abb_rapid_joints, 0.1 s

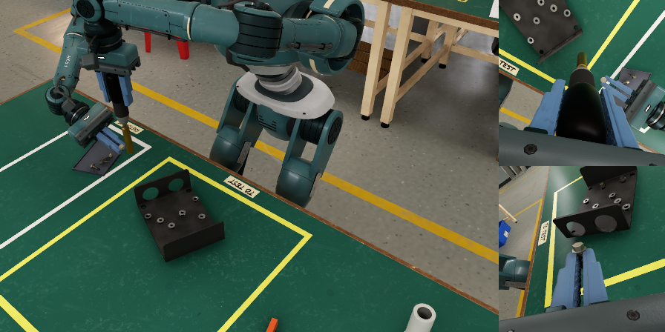R joints 58 62 -84 94 -28 56 -86, 411 -159 104, -8 94 -35, 96 -2 -28, 5. L joints 112 1 -93 73 -67 94 -89, 448 -63 307, -2 -1 -100, 33 -94 0, 36. Torso joints 359. Base. Camera 961 697 867, -59 -47 -65, -62 79 -1
T_ROB_R: MoveAbsJ [57.9,62.3,-84.0,94.0,-27.7,56.2,-85.6], vmax, fine, tool0;
T_ROB_R: g_MoveTo 4.9;
T_ROB_L: MoveAbsJ [112.0,1.2,-93.4,72.6,-67.2,93.7,-89.0], vmax, fine, tool0;
T_ROB_L: g_MoveTo 35.9;
Set_torso [358.5];
Set_base [0.0,0.0,0.0];

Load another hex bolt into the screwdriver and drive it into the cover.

T_ROB_R: MoveAbsJ [52.2,55.6,-78.2,86.1,-20.3,63.6,-101.3], vmax, fine, tool0;
T_ROB_R: g_MoveTo 0.0;
T_ROB_L: MoveAbsJ [112.9,-4.2,-92.1,68.1,-66.5,94.5,-87.5], vmax, fine, tool0;
T_ROB_L: g_MoveTo 0.0;
Set_base [0.0,0.1,0.0];
